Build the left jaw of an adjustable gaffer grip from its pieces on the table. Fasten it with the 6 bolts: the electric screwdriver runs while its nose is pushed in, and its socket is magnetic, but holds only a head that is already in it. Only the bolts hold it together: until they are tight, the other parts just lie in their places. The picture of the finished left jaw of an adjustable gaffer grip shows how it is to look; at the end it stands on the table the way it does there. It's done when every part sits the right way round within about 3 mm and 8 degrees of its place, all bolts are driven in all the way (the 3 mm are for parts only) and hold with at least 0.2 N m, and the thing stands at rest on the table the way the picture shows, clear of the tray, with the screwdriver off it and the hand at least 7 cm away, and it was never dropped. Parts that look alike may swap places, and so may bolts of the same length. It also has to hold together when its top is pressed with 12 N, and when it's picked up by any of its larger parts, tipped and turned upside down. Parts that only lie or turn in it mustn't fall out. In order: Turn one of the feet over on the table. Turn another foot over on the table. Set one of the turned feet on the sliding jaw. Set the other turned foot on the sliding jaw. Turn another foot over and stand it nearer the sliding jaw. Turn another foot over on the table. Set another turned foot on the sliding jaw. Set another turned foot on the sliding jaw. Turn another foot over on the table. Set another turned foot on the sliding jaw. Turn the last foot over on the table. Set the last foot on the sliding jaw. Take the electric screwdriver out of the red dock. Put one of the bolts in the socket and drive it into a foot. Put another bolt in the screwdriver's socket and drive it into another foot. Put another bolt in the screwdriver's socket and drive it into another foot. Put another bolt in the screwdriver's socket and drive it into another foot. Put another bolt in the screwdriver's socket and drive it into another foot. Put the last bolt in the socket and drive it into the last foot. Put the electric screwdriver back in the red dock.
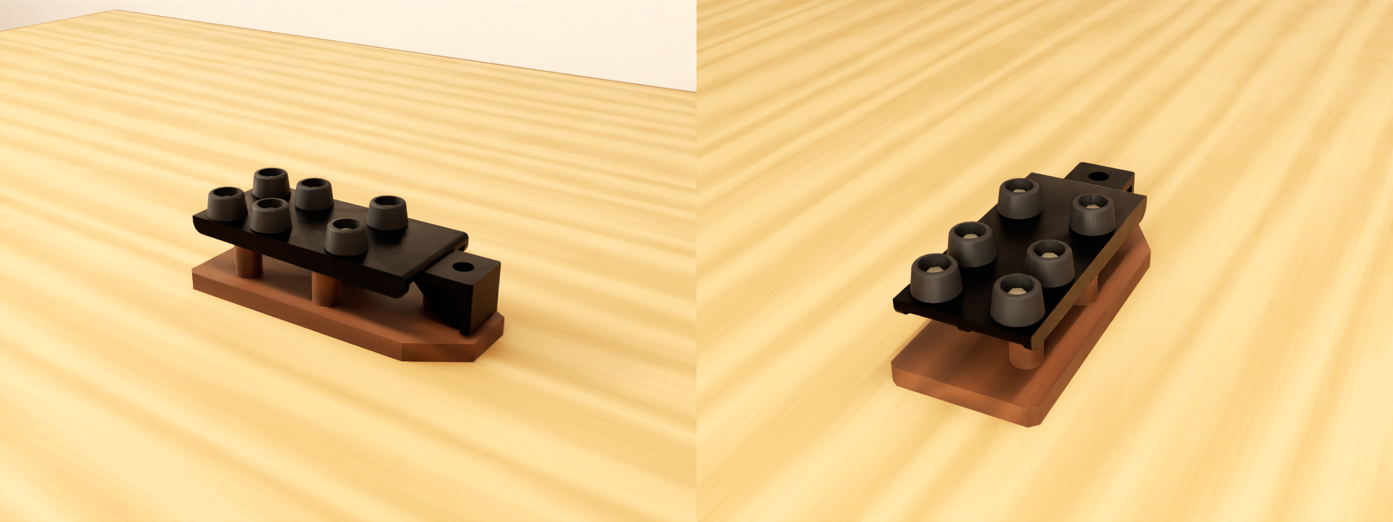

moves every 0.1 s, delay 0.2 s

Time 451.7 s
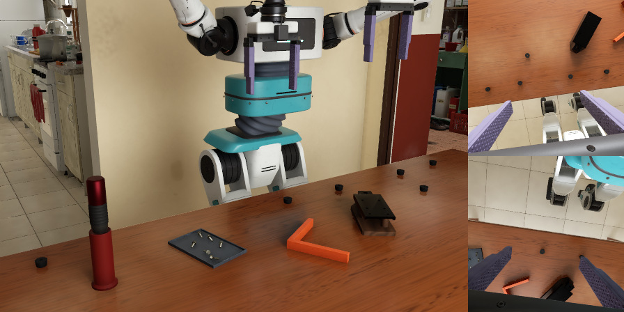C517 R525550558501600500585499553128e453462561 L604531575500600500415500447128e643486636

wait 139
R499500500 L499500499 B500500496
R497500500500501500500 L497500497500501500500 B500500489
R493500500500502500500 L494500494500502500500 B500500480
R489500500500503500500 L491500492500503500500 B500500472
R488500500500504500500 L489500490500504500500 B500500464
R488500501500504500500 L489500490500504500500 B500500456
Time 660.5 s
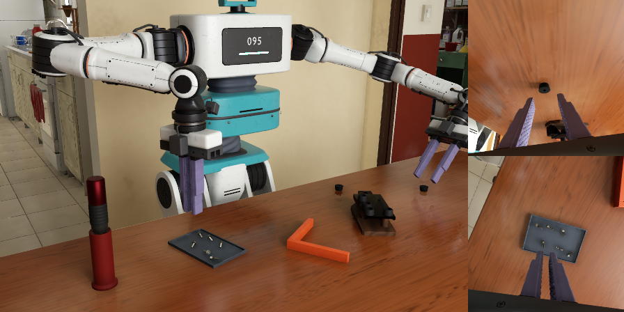C517 R478600476501600500579499438012e407520498 L634613561445576466552500415044e624544639

L500512501
L501511500
L501508500
L500504500
L500501500
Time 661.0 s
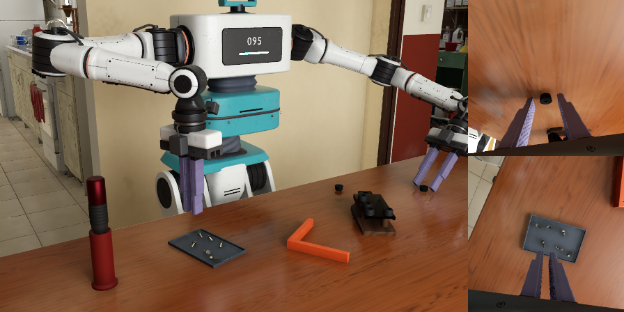C517 R478600476501600500579499438012e407520498 L635619561444576467552500415044e624546638

hold
L500500500500500500494
hold
hold
hold
L500500500500500500494
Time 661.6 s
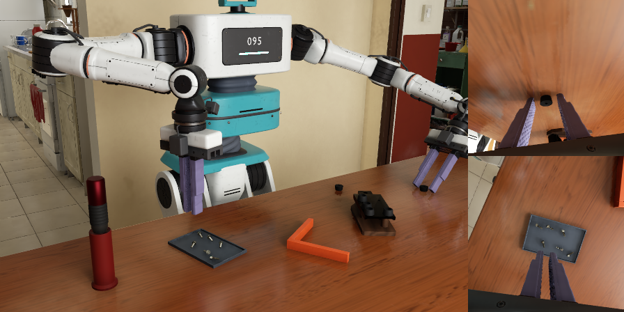C517 R478600476501600500579499438012e407520498 L635619561445576467552500415038e624546638

hold
L500500500500500500494
hold
L500500500500500500494
hold
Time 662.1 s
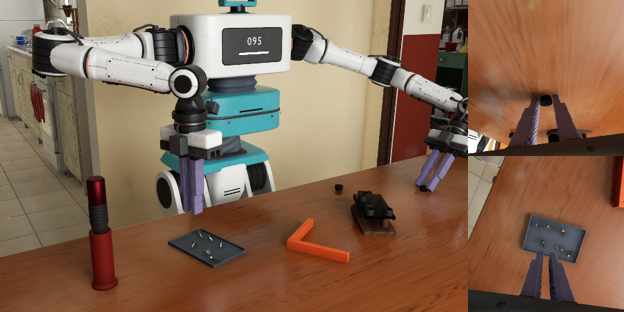C517 R478600476501600500579499438012e407520498 L635619561445576467552500415026e624546638

L500500500500500500494
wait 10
L500499500501500499500
L500497500503500495500
L501494500506500490500
L500496501512500482500
L500499501516500475500
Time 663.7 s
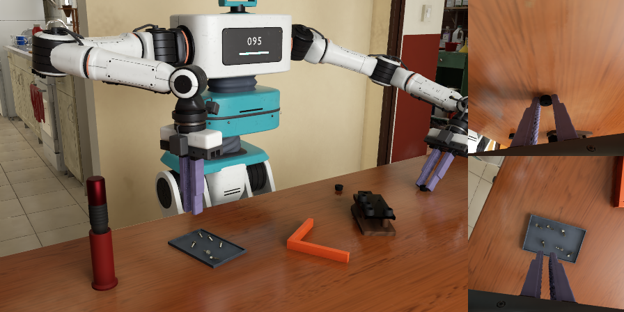C517 R478600476501600500579499438012e407520498 L635618561449580469552500415023e624544640

L500500500518500472500
L501500500518500471500
L501501500518500471500
L501500500518500471500
L502500500518500471500
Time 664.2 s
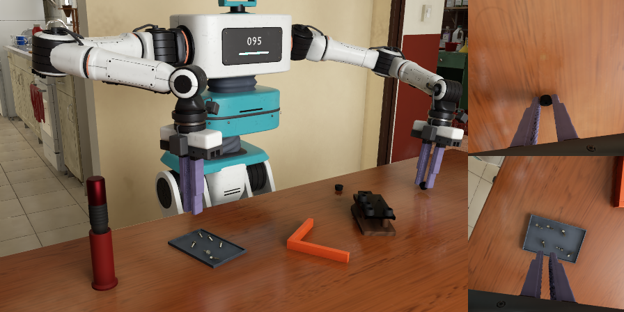C517 R478600476501600500579499438012e407520498 L634618561494600497552501415023e626539635

L502500500518500471500e496506451
Re500499500 L501499500517500473500
L501499500515500476500
L501502500510500484500
L500505501505500492514
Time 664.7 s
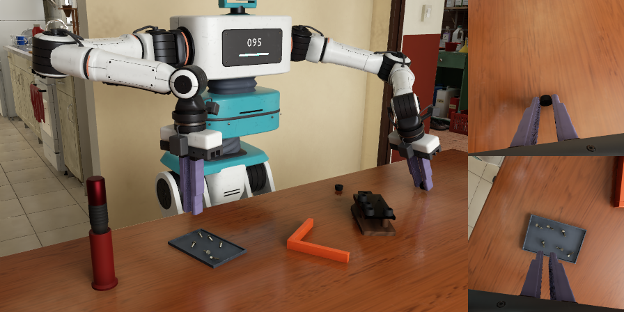C517 R478600476501600500579499438012e407520498 L635617561545585528552501415023e622542610

L500504501502500497512
hold
hold
hold
hold
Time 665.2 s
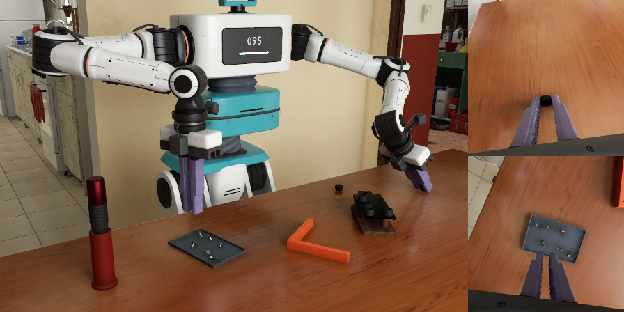C517 R478600476501600500579499438012e407520498 L635619561555576534553500415034e620544606

hold
hold
hold
hold
hold
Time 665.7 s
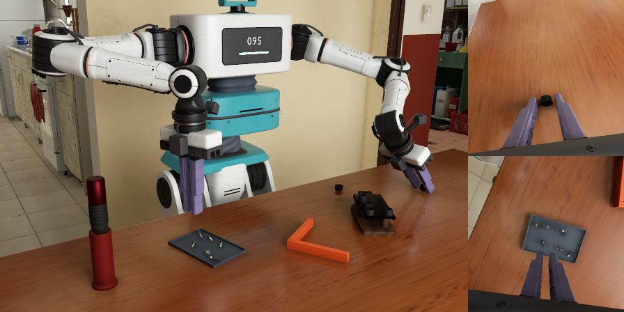C517 R478600476501600500579499438012e407520498 L635619561554577534552501415035e620544606

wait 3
L500500500497500505500
L500500500493500512500
L500501500488500519500
L500501500485500524500
L500500500483500527500
L499499499482500528500
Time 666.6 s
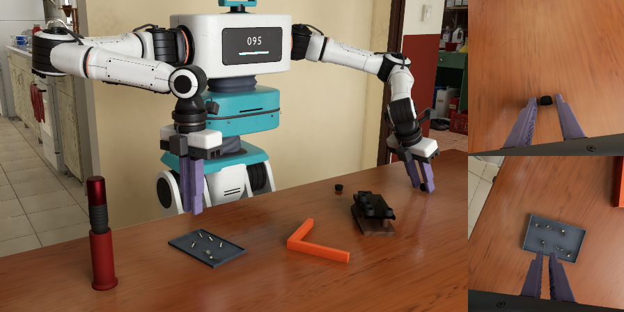C517 R478600476501600500579499438012e407520498 L635619561532593521552501415035e625540620

L499499499482500528500
L500499500483499528500
L500499500483499528500
L500499500482500528500
L500499499482500528500
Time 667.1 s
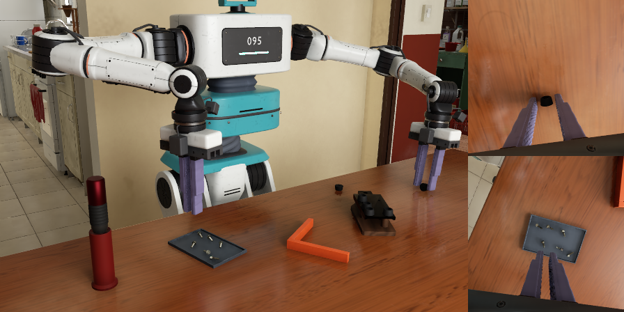C517 R478600476501600500579499438012e407520498 L635619561479597489553501415035e626538639

L500499499483500527500
L499498499485500522500
L500498500488500516500
L500499500493500509500
L499500499498500504500
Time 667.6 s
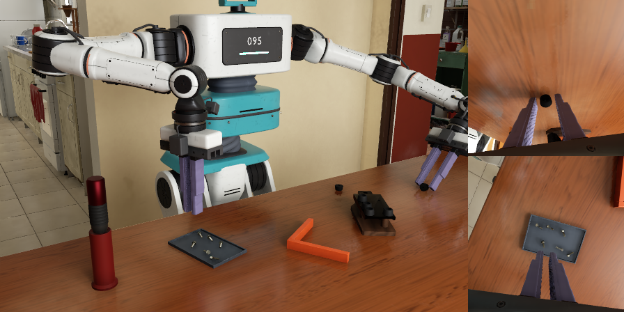C517 R478600476501600500579499438012e407520498 L635618561441572463552500415035e624546636

hold
hold
hold
hold
hold
hold
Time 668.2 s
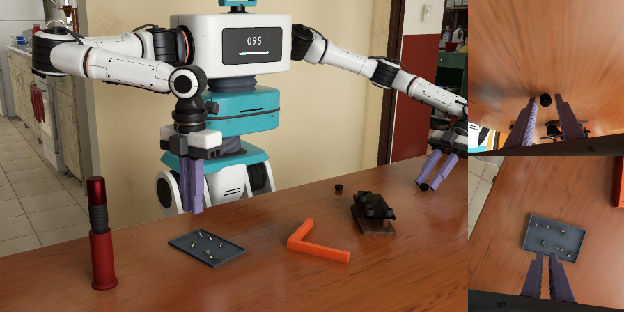C517 R478600476501600500579499438012e407520498 L635618561438569462552500415035e623547635

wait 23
L500502500
L500504500500501500494
L499504500
hold
L500500501500500499494
hold
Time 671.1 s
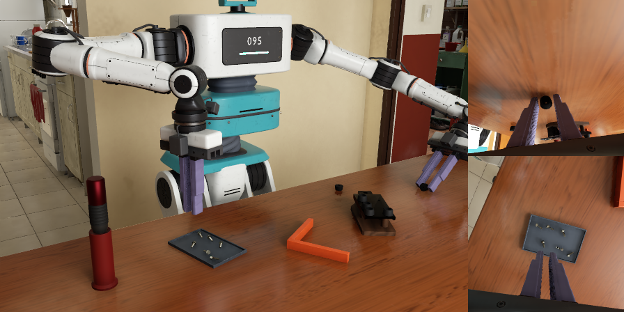C517 R478600476501600500579499438012e407520498 L635619561438569463552500414029e623548634

L501500500500500500494
hold
L500500499500500500494
hold
hold
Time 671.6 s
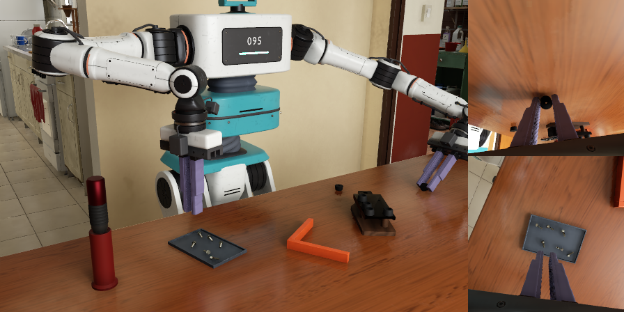C517 R478600476501600500579499438012e407520498 L635619561438569463552500414023e623548634

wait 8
L500499500501500500500
L500497500503499496500
L500495500506500491500
L500496500511500483500
L500499500515500476500
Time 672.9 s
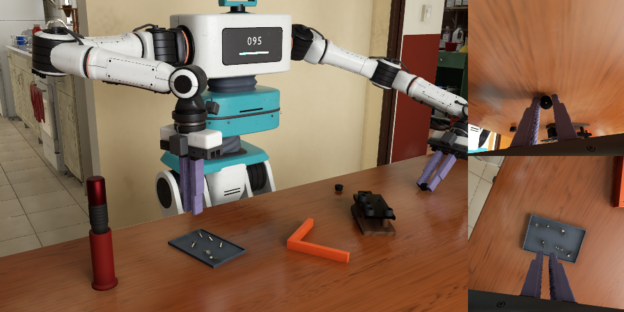C517 R478600476501600500579499438012e407520498 L635618561442573465552501415023e624545637

L500501501517500472500
L500501501518501472500
L500501500518500472500
L501501500517500472500e504495475
L502500500517500472500
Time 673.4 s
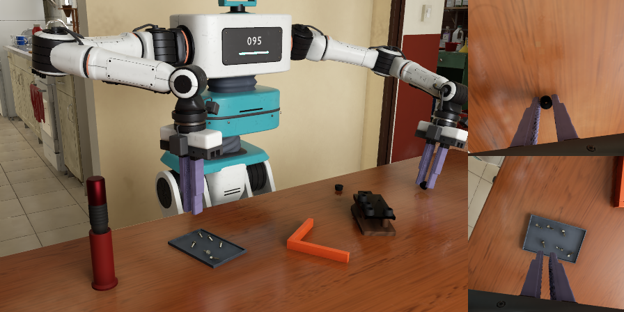C517 R478600476501600500579499438012e407520498 L635618561483598491552501414022e626538637

L502499501518500472500
L501500501517500474500
L501501500514500477500
L501502500509500485500
L500504500504500492514
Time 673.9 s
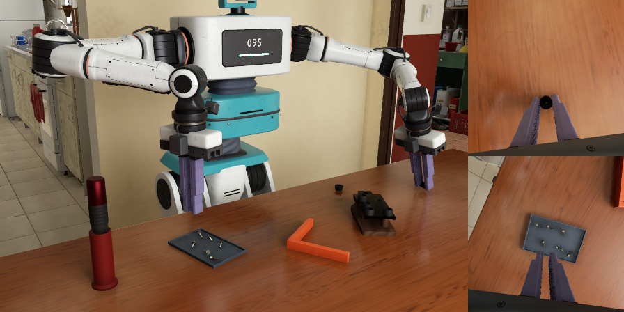C517 R478600476501600500579499438012e407521498 L635618561534592522552501415022e625540617

L500504501501500497512
L500502500
hold
hold
hold
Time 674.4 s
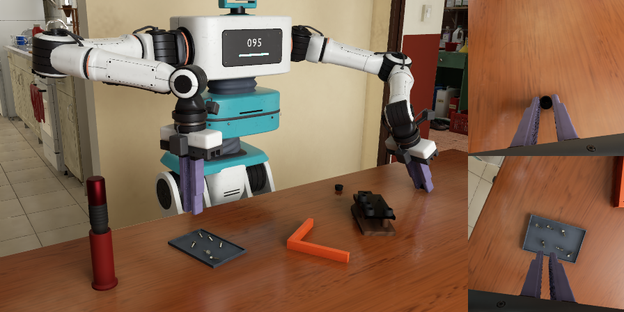C517 R478600476501600500579499438012e407521498 L636619561544586527552500415034e624541613

hold
hold
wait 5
L500500500499500502510
L500500500495500509500
L499500500490500517500
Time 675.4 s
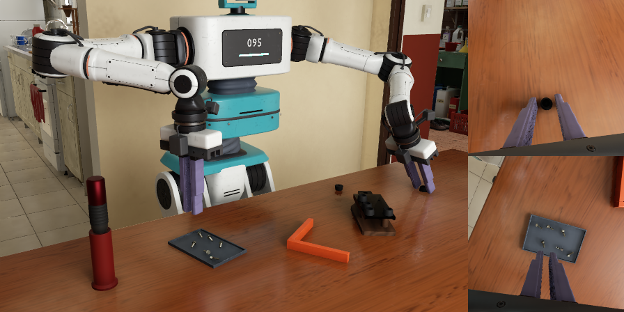C517 R478600476501600500579499438012e407521499 L635620561544586527552500415034e624541614

L499501501486500523500
L499500500484500525500
L500499499487500522500
L500499498491500515500
L500500499495500507500
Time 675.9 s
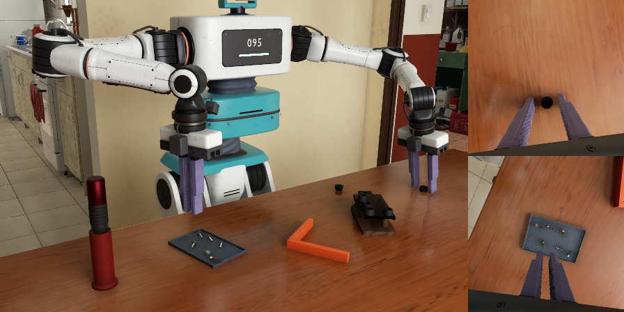C517 R478600476501600500579499438012e407521499 L635619562509599506552501415044e626538632

hold
hold
hold
hold
hold
hold
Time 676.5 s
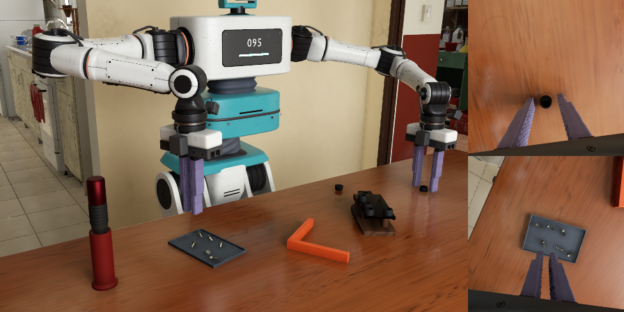C517 R478600476501600500579499438012e407521499 L635619561500600500552500415044e626538634

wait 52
L499503500
L499504500500500500494
L499503500
hold
hold
hold
